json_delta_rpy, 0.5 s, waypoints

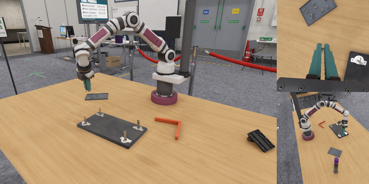R 379 -269 891, -28 -36 -89, -19 93 -32, 6. Camera 907 504 1232, -73 -57 -38, -62 79 0

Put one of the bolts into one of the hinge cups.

{"arm": {"position": {"x": 69.7, "y": 137.4, "z": 6.9}, "rotation": {"roll": -8.0, "pitch": 22.3, "yaw": 22.7}, "grip": 0.00}}
